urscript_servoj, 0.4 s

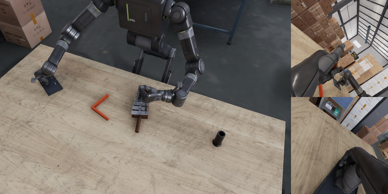R joints 46 37 -43 65 13 -104 112, 510 -474 -1, -1 -9 -100, -20 -98 9, 3, tips 17 34 106, 18 60 108, 7 43 74, -10 40 66, -22 39 60. L joints 17 30 -4 89 129 -62 8, 464 174 234, -25 -95 19, -97 23 -11, 0, tips 69 -94 79, 22 -33 69, 5 -29 61, -12 -28 58, -29 -50 72. Torso joints 283. Base. Camera 1167 517 1083, -58 -25 -77, -40 91 1
servoj([0.8050, 0.6403, -0.7441, 1.1281, 0.2287, -1.8074, 1.9465]) # right
rq_move(247) # right
set_thumb([0.017, 0.034, 0.106]) # right
set_index([0.018, 0.060, 0.108]) # right
set_middle([0.007, 0.043, 0.074]) # right
set_ring([-0.010, 0.040, 0.066]) # right
set_little([-0.022, 0.039, 0.060]) # right
servoj([0.2916, 0.5280, -0.0722, 1.5567, 2.2560, -1.0859, 0.1336]) # left
rq_move(255) # left
set_thumb([0.069, -0.094, 0.079]) # left
set_index([0.022, -0.033, 0.069]) # left
set_middle([0.005, -0.029, 0.061]) # left
set_ring([-0.012, -0.028, 0.058]) # left
set_little([-0.029, -0.050, 0.072]) # left
set_torso([0.283])
set_base([0.000, 0.000, 0.0000])

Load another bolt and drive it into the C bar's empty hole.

servoj([0.8041, 0.6401, -0.7442, 1.1264, 0.2288, -1.8060, 1.9466]) # right
rq_move(255) # right
set_thumb([0.017, 0.038, 0.107]) # right
set_index([0.018, 0.054, 0.108]) # right
set_little([-0.022, 0.040, 0.060]) # right
servoj([0.2926, 0.5302, -0.0733, 1.5588, 2.2536, -1.0847, 0.1346]) # left
set_thumb([0.064, -0.096, 0.080]) # left
set_index([0.022, -0.035, 0.064]) # left
set_middle([0.005, -0.033, 0.058]) # left
set_ring([-0.012, -0.030, 0.054]) # left
set_base([0.000, 0.000, 0.0001])
